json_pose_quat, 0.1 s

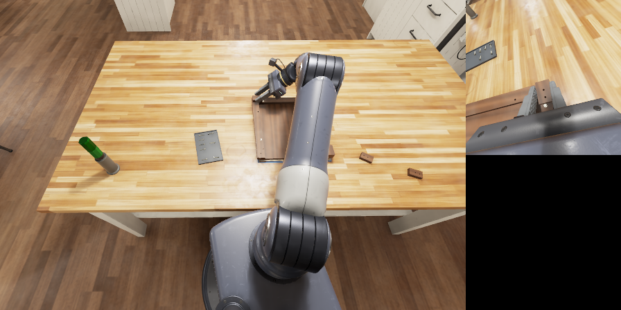R 667 -121 807, 14 70 -70, 98 -20 0, 28. Base. Camera 7 138 1481, 50 -11 -86, -22 -98 0
{"arm": {"position": [0.667, -0.121, 0.807], "rotation": [0.247, -0.714, -0.583, -0.301], "gripper": 0.028}, "base": [0.000, 0.000, 0.000]}

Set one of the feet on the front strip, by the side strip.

{"arm": {"position": [0.667, -0.120, 0.803], "rotation": [0.245, -0.715, -0.584, -0.297], "gripper": 0.018}}
